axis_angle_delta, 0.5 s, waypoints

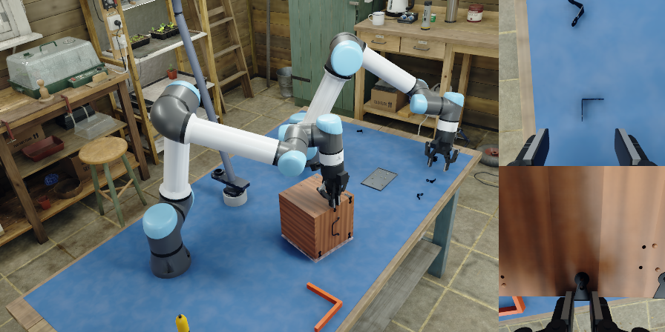R 506 -27 230, 8 -2 -100, 22 97 -1, 14. L 625 582 75, 1 -30 -95, -99 10 -4, 59. Camera 1166 -1089 1183, -59 60 -54, 75 65 -10

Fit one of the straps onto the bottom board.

right position: 0.1 0.0 -0.1; gripper: 2.9
left position: 0.0 0.0 0.0
